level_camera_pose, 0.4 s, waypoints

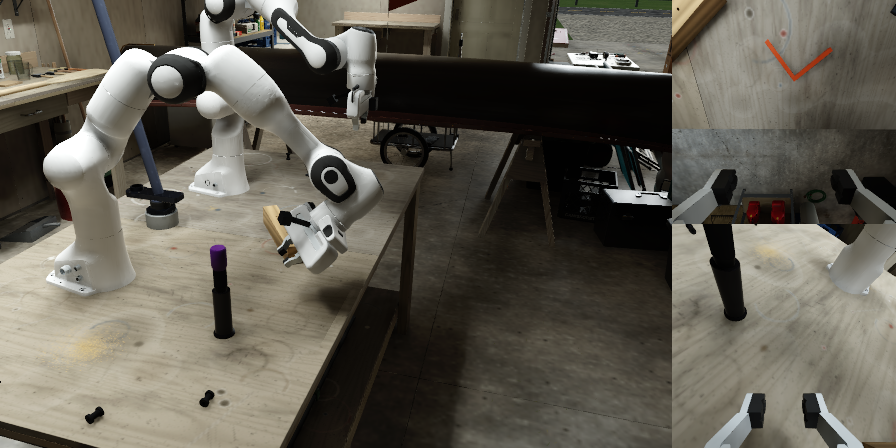R -111 627 1231, -77 62 -16, -39 -24 89, 31. L 83 438 1793, 0 100 -1, 29 0 96, 80. Camera 1511, 1 40 92, 100 -2 0
R472657558423562484461476589031 L521610698500600499529500596080

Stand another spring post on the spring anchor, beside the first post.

R468661517443582501452466581031
